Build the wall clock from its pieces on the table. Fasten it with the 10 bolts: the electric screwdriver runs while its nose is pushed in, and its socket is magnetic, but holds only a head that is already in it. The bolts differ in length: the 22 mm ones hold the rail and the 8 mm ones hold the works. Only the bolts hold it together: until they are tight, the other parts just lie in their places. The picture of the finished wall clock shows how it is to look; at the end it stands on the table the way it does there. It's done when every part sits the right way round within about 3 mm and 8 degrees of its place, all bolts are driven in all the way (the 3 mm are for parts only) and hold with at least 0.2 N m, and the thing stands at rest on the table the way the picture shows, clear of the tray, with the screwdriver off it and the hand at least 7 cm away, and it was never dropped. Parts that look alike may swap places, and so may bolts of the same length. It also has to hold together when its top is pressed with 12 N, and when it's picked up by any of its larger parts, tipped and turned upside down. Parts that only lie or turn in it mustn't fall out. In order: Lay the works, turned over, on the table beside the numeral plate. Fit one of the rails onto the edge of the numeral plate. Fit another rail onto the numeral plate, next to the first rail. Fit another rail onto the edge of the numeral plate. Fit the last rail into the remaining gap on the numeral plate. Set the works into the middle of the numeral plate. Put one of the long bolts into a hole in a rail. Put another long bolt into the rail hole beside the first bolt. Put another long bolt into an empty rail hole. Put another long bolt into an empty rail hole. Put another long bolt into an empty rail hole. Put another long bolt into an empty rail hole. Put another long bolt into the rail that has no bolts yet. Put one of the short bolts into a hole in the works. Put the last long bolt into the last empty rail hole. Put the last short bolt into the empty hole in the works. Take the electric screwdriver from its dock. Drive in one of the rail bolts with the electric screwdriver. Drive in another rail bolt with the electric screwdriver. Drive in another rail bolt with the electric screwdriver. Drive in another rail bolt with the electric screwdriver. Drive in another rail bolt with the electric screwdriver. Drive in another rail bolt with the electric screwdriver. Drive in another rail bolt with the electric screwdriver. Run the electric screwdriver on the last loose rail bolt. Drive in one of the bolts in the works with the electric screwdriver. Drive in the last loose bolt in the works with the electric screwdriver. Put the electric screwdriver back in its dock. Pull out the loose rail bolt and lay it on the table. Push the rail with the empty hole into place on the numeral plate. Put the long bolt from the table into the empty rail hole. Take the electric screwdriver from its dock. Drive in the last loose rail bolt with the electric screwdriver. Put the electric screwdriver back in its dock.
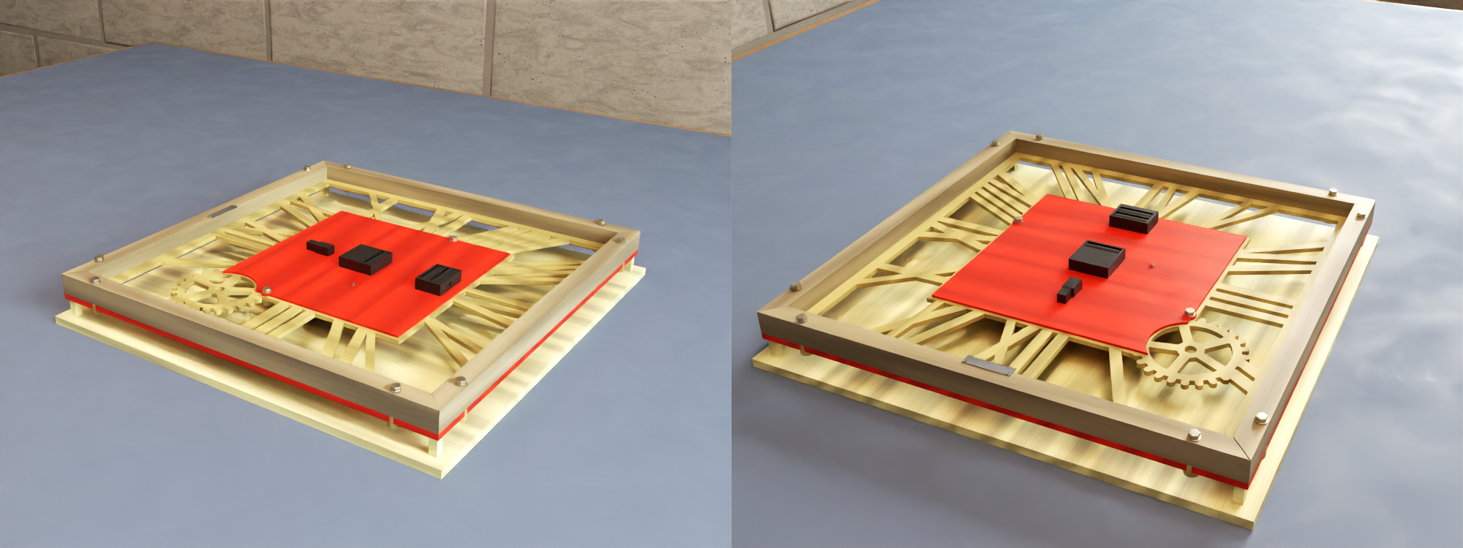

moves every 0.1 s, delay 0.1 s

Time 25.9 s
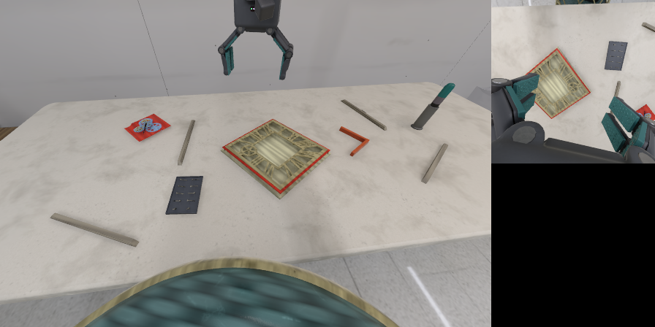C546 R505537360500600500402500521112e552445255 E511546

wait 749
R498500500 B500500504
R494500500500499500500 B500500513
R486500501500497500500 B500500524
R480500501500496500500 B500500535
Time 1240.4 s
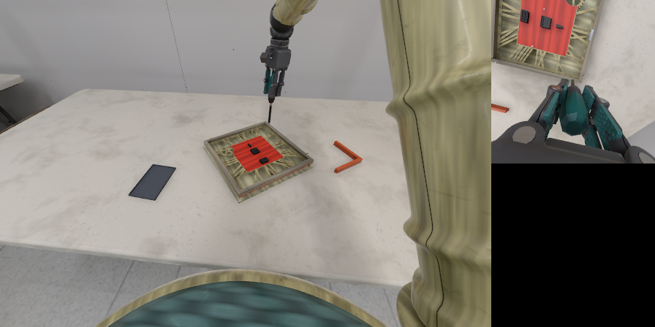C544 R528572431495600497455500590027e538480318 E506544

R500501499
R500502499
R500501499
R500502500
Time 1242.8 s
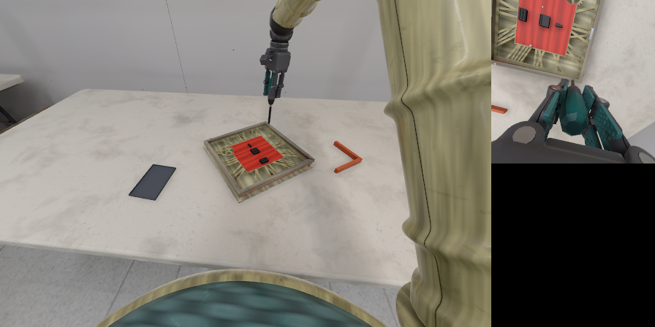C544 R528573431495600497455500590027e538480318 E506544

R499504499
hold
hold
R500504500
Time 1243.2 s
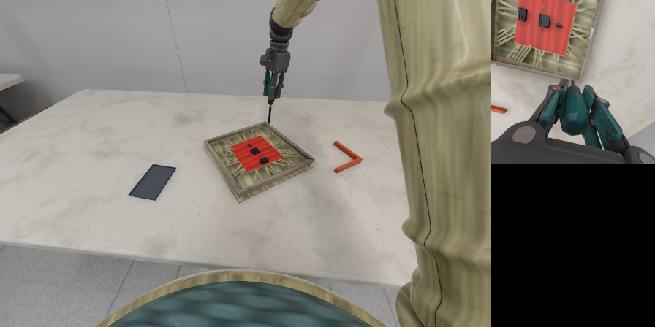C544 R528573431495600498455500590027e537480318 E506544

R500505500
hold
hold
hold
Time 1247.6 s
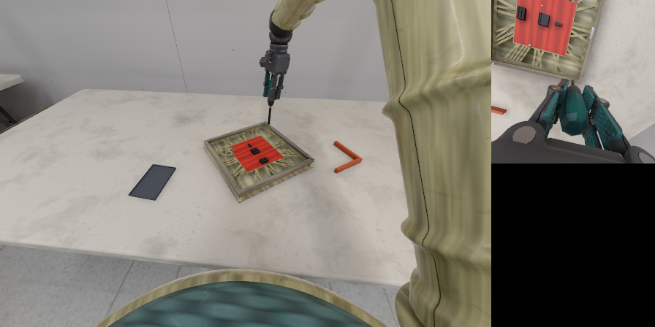C544 R528575431495600497455500590027e537481319 E506544

hold
hold
hold
hold
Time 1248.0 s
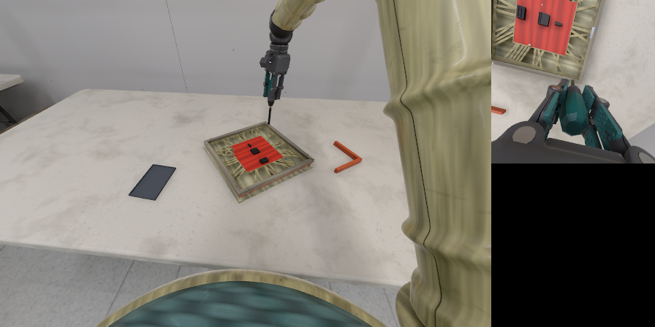C544 R528575431495600498455500589027e537480318 E506544

hold
hold
R499505500
hold
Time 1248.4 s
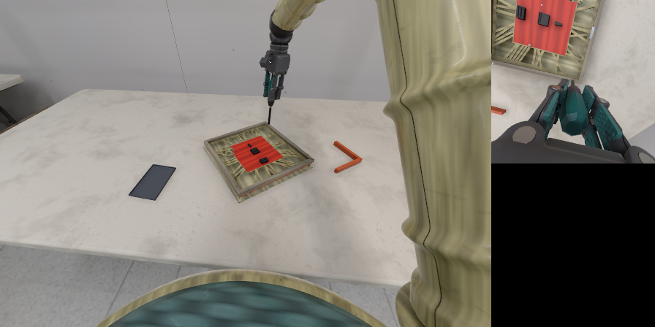C544 R528575431495600498455500589027e537480319 E506544

hold
hold
hold
hold
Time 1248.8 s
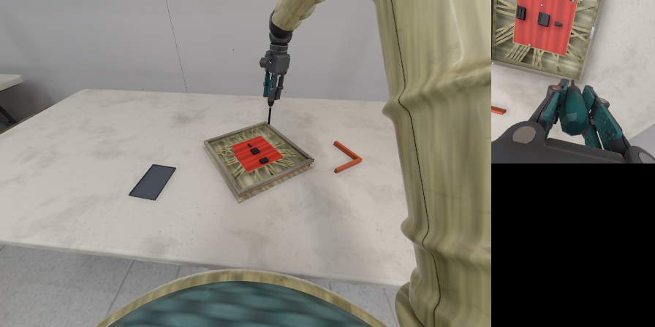C544 R528575431495600498455500589027e537481319 E506544

hold
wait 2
Re483504499
hold
hold
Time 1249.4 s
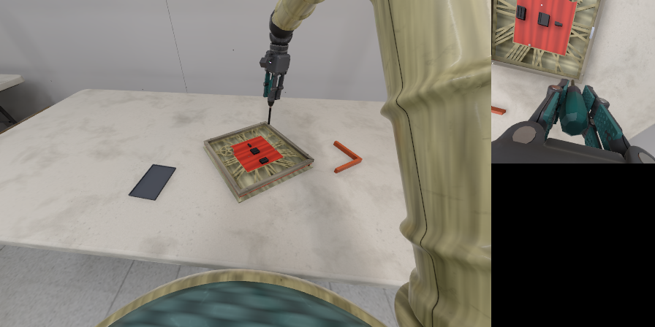C544 R528575431494600498455499590027e533481318 E506544

hold
hold
hold
hold
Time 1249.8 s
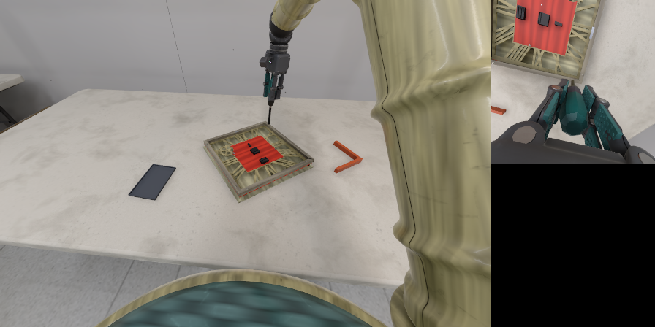C544 R528575431495600498455500589027e533481318 E506544

hold
hold
hold
hold
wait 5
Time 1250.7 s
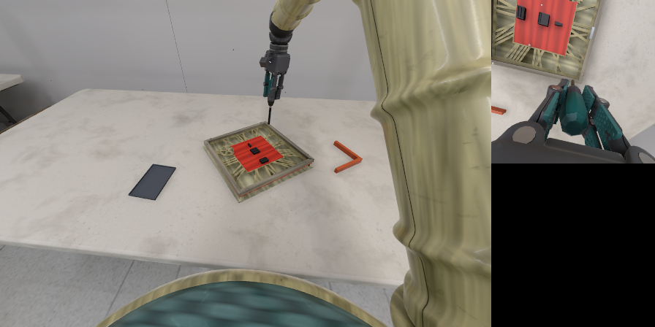C544 R528575431495600498455500589027e533481318 E506544

hold
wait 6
R499503499
R499491499e511496499
R500478498e517492496
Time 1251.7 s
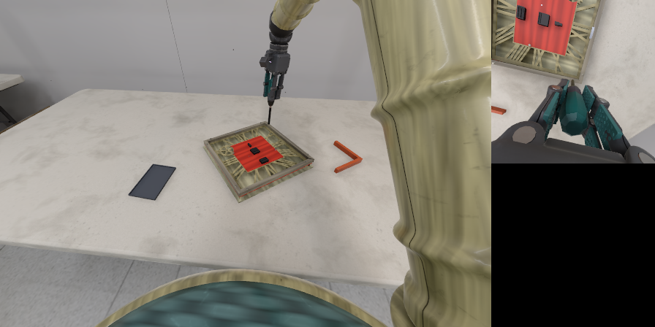C544 R527573431496600498455500589027e534480318 E506544

R507474490
R515477478
R520486467
R524494462
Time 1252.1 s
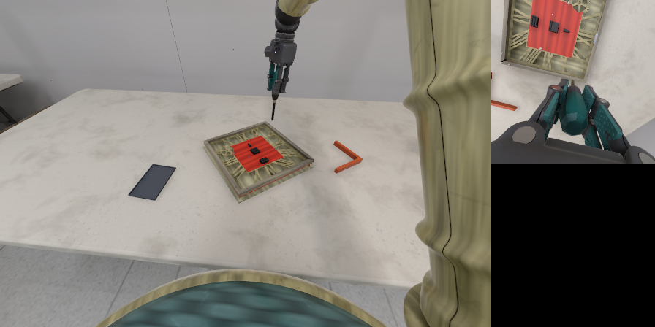C544 R533565423495600497455500590027e539472309 E506544

R527499459
R528500458
R527500456
R526499456
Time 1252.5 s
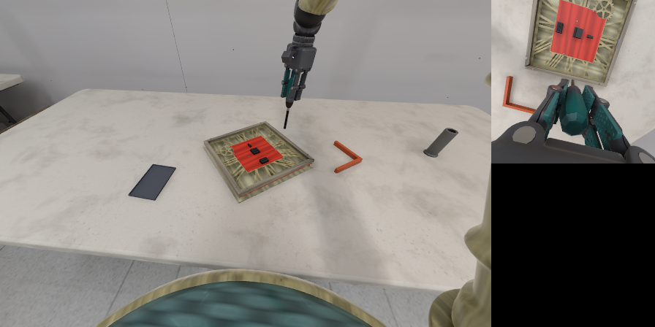C544 R544566404494600498455500590027e545461295 E506544

R525499456
R524500457
R523501460e516485470
R521501465
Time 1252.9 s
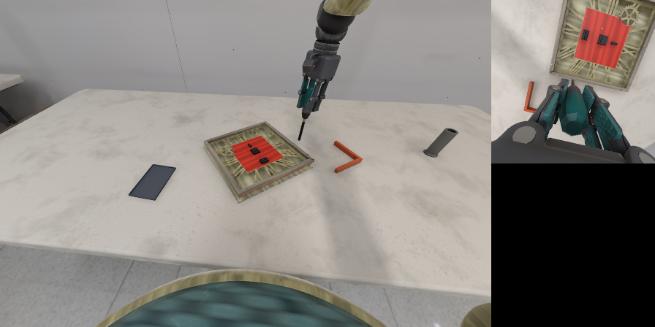C544 R554566386494600498455500590027e550453281 E506544

R516504476
R509508487
R503507496499501500500
hold
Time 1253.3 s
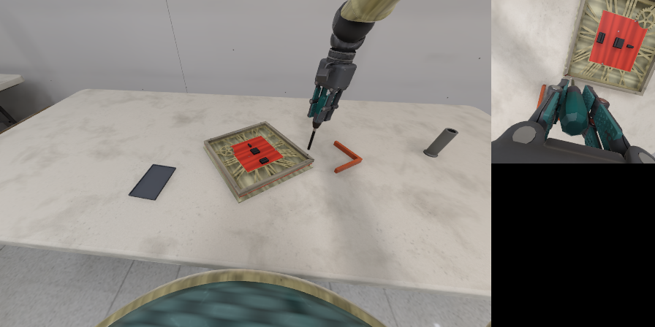C544 R559569379494600497456500590027e553452276 E506544

R500499500500500500500
hold
hold
hold
